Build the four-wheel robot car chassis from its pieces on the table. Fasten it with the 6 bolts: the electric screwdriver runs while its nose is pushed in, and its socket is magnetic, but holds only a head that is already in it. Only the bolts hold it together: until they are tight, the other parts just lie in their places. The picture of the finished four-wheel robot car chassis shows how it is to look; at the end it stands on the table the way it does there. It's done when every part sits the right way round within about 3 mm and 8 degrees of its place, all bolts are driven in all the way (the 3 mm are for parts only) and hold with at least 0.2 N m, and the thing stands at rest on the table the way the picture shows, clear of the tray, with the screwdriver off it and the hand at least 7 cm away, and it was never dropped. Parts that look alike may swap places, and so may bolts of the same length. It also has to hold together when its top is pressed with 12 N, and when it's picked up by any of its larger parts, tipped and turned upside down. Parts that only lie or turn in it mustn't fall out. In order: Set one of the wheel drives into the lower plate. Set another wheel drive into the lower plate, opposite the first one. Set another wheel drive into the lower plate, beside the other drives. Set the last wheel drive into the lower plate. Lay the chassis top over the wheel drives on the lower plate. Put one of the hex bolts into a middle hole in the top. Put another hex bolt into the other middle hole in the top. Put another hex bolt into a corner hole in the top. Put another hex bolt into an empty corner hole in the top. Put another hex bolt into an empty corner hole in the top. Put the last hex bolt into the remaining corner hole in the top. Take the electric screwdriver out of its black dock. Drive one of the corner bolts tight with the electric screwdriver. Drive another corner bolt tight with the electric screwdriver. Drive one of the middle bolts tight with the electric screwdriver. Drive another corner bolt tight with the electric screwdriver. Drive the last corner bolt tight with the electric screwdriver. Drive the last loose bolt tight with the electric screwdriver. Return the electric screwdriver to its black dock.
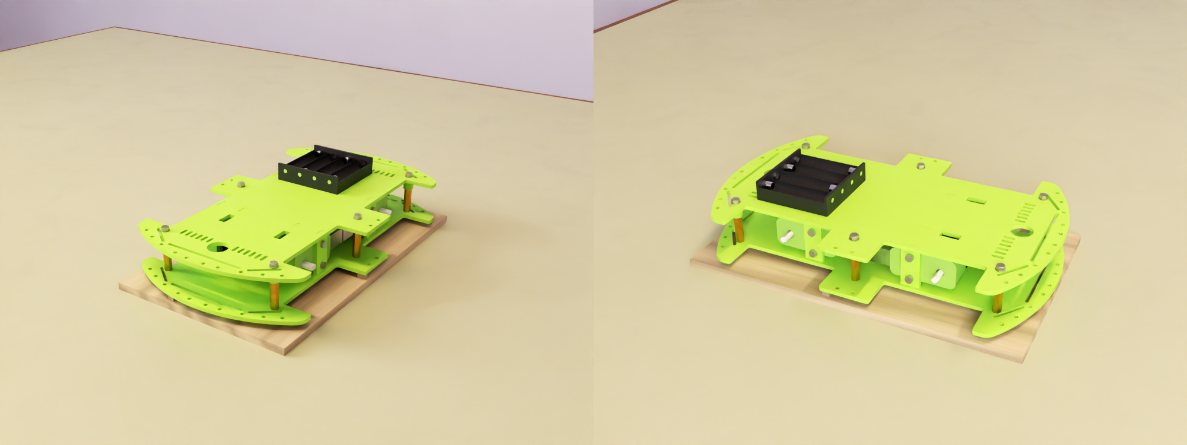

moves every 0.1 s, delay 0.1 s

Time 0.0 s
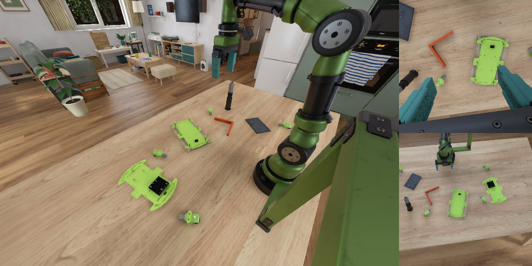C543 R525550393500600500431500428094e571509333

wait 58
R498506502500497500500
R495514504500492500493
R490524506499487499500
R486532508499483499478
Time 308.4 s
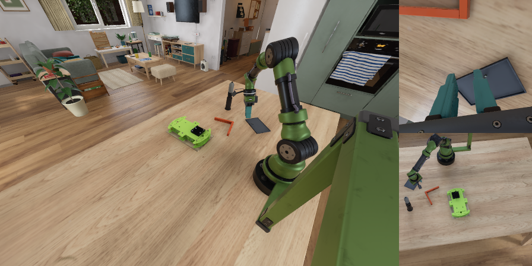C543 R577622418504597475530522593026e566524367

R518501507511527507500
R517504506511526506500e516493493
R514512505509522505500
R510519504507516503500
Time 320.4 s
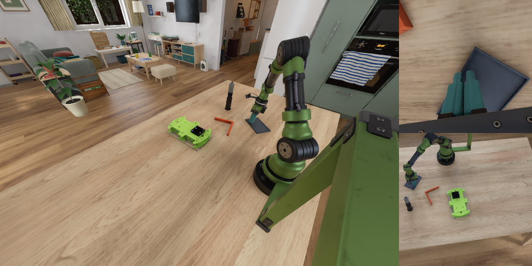C543 R584632422484599499560510579006e573523368

R457483506501491515500
R447490505502489519500
R443494504503489520500
R443494504503489520500
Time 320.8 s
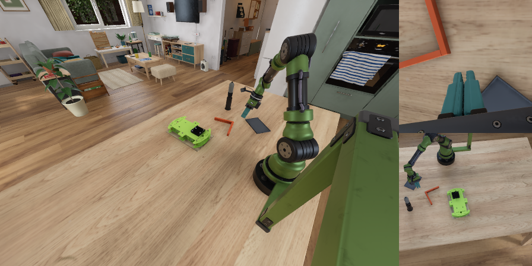C543 R568626425466594498548519586006e574523367

R443494503503488520500
R443494502503488520500
R444493503503489521500
R444493503503489521500
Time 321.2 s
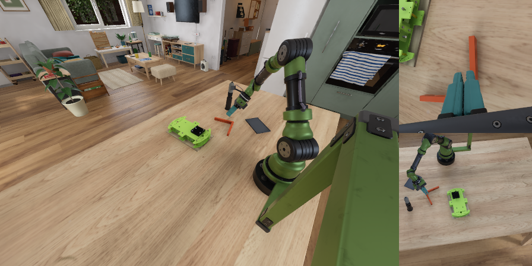C543 R540623427438578493522526594006e575527374

R445493501504489521500e504517518
R445492499504489521500
R445491499504490521500
R445492498504490521500
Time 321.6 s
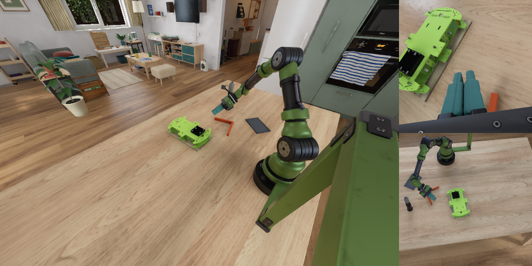C543 R516620427419557485498523597006e576536382

R446492496504490521500
R446491495505490521500
R446491495505490521500
R448494495504491520500
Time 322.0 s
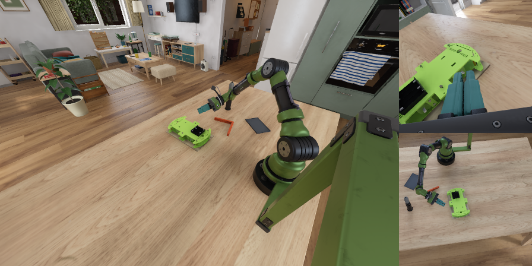C543 R493616426408531475477512597006e572549390

R454501495504493518500
R464510495503495513500
R478517496502497507500
R490519497
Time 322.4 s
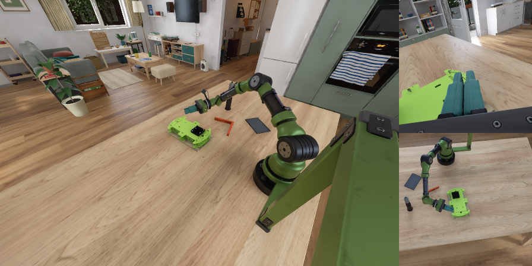C543 R475617425407511466466500594006e565564396

R497512499
hold
hold
hold
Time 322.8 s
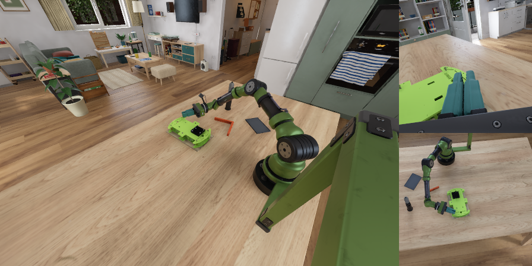C543 R474621424407511466466499594006e564566396

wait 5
R500501500
R500502500
R500503500499500501500
R500503500
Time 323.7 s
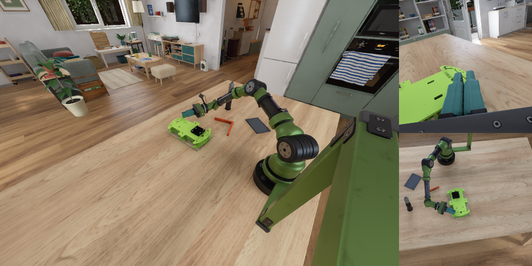C543 R474622424407510466466500594006e564567396

R500502500500501500500
R500501500
R500502500
hold
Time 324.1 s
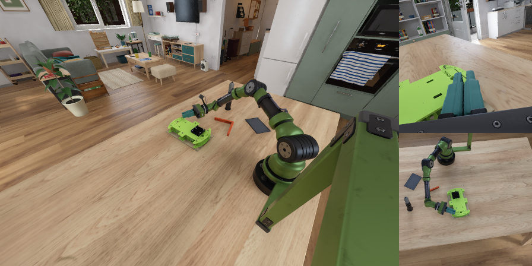C543 R474623424406510467467500594006e565568396

R499502500
hold
R501501499
hold
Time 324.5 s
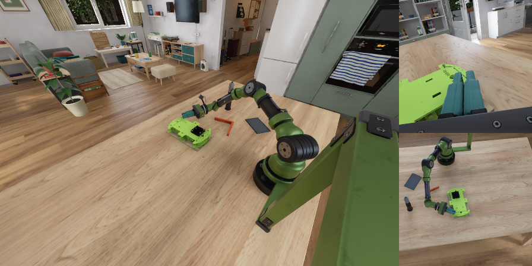C543 R473624424406510467467500594006e564568396

R501500501
R501501502
R500501501
R500501500
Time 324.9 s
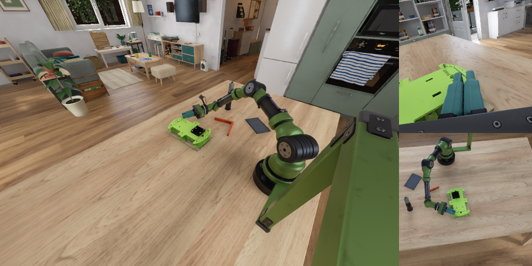C543 R474624424406510467466500594006e564568396

hold
R500501500
hold
hold
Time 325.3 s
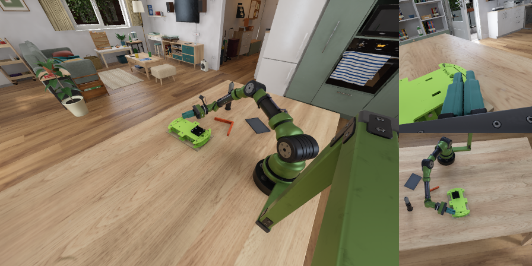C543 R474624424406510467467500594006e564568396

hold
hold
hold
hold
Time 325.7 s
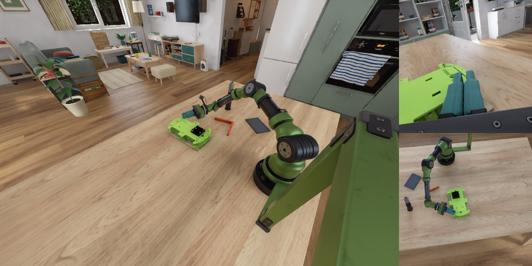C543 R474624424406510467467500594006e564568396

hold
hold
R501502500500500500514
R501502500500500500508
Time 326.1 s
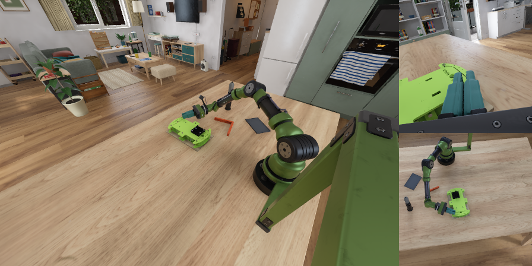C543 R474624424406510467467500594006e564569397

hold
hold
hold
hold
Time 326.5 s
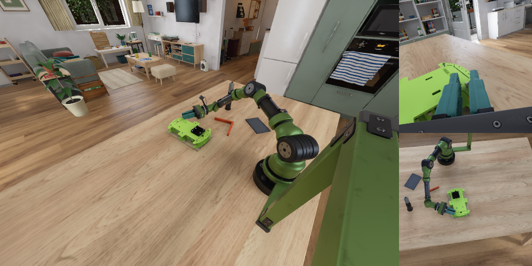C543 R474624424406510467467500594014e565569397

hold
hold
hold
hold
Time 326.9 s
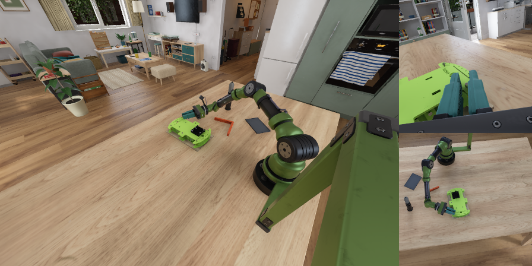C543 R474624424406510467467500594014e565569397

hold
hold
hold
hold
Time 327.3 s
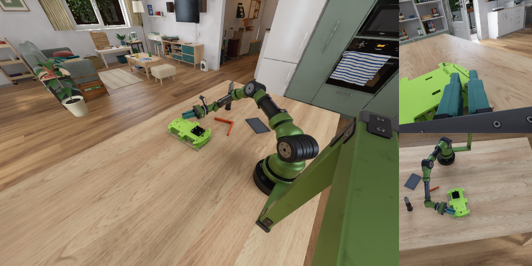C543 R474624424406510467467500594014e565569397

hold
hold
hold
hold
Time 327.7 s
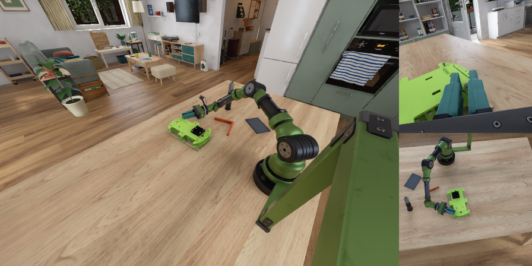C543 R474624424406510467467500594014e565569397

hold
hold
hold
hold
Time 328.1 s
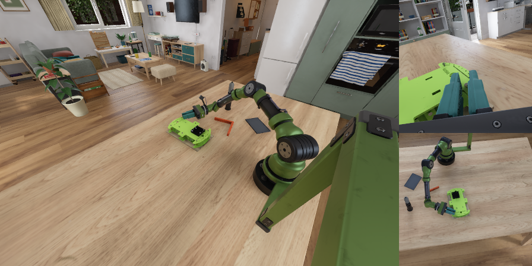C543 R474624424406510467467500594014e565569397

hold
hold
hold
hold
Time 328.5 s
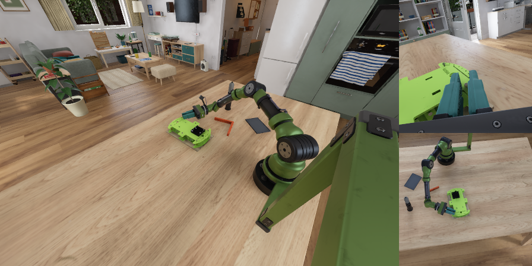C543 R474624424406510467467500594014e565569397

hold
hold
hold
hold
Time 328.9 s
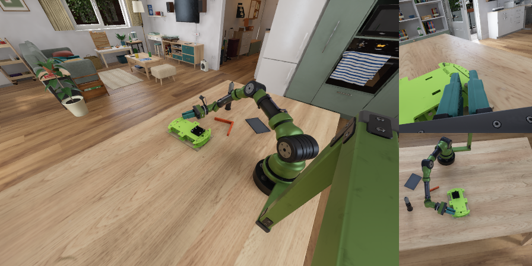C543 R474624424406510467467500594014e565569397

hold
hold
hold
hold
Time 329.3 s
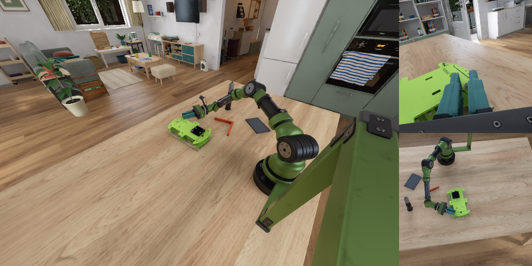C543 R474624424406510467467500594014e565569397

hold
hold
hold
hold
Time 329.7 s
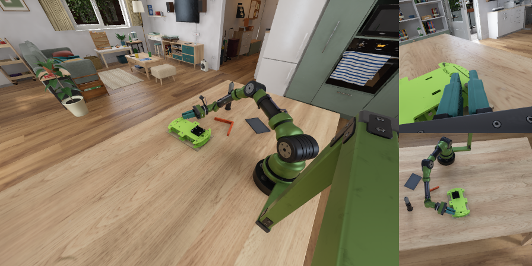C543 R474624424406510467467500594014e565569397

hold
hold
hold
hold
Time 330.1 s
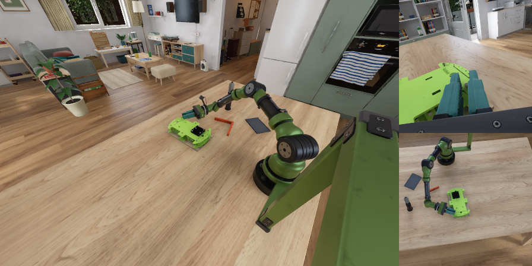C543 R474624424406510467467500594014e565569397

hold
hold
hold
hold
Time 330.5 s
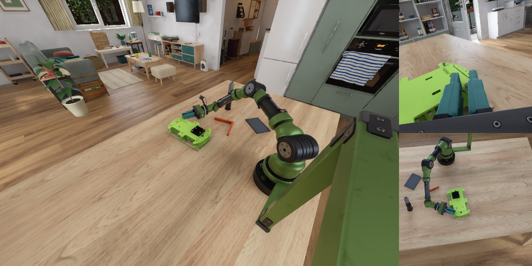C543 R474624424406510467467500594014e565569397

hold
hold
hold
hold
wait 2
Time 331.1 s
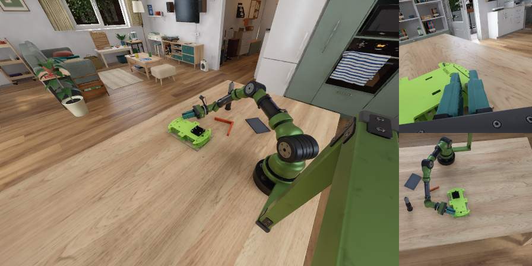C543 R474624424406510467467500594014e565569397

hold
hold
hold
hold
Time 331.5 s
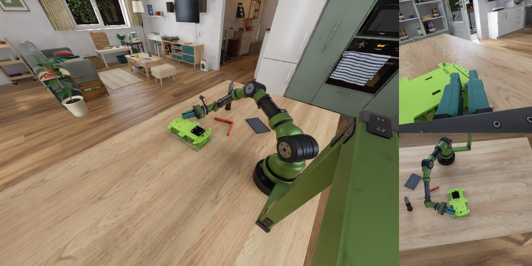C543 R474624424406510467467500594014e565569397

hold
hold
hold
hold
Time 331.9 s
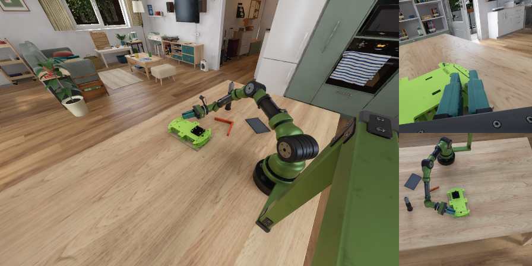C543 R474624424406510467467500594014e565569397

hold
hold
hold
hold
hold
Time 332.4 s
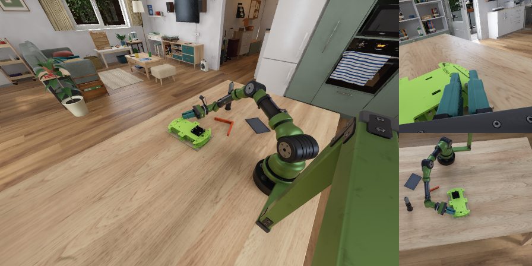C543 R474624424406510467467500594014e565569397

hold
hold
hold
hold
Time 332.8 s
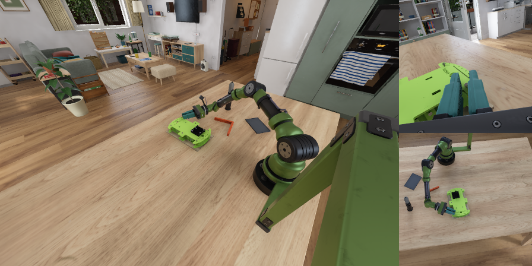C543 R474624424406510467467500594014e565569397

hold
hold
hold
hold
R500499500
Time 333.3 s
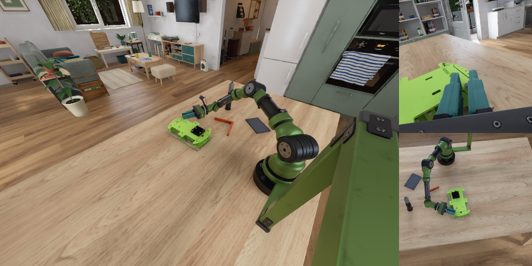C543 R474624424406510467467500594014e565569397

R504492501
R509484503
R519480506500501499500
R529481508499503497506
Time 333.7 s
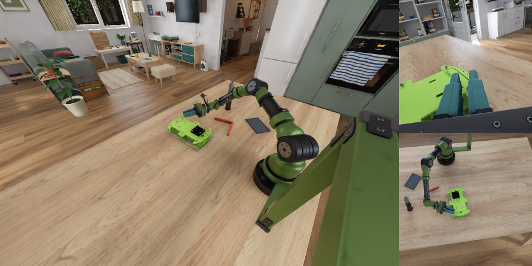C543 R478619425406511468467500595014e568564396

R540490510497505495500
R548501511496508494520
R551507513496509492500
R550508516496509491523
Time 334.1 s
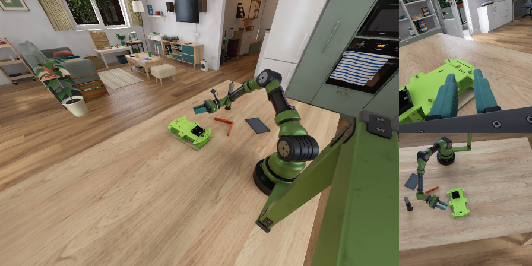C543 R498618430404518477478508597034e578554393

R549505518496509491500
R549501518496509491512
R550496517497509492500
R551492515498510492500e510479487
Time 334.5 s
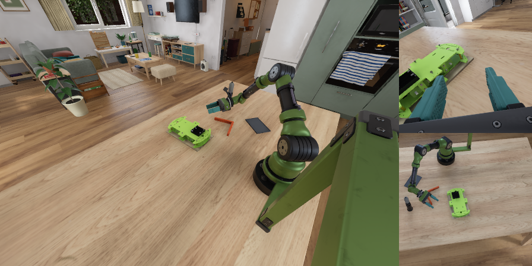C543 R519618437405529490494515599060e586547389

R552489511499512492500e502474483
R552486509501513492500
R551483509502514493500e500474480
R548480512503514493500
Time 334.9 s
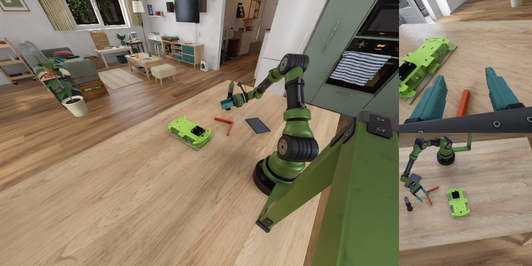C543 R542613441409540508515514598060e588535381

R543477516504514493500
R542475521504515494500e500482482
R536474528504514494500
R528475535504513494500
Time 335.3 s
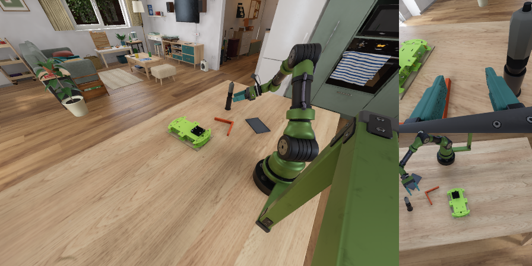C543 R558603448416546527534508594060e588529375

R516483539504511495500
R502492538504508497500
R491502528502505498500
R486509516
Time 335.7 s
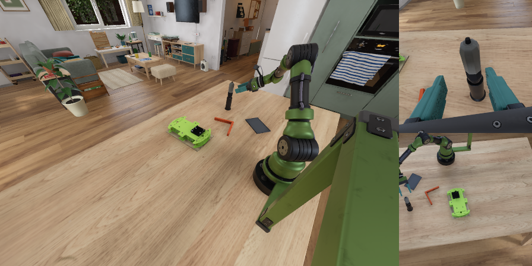C543 R563598464424550541548500588060e585530377

R489509507
hold
hold
hold
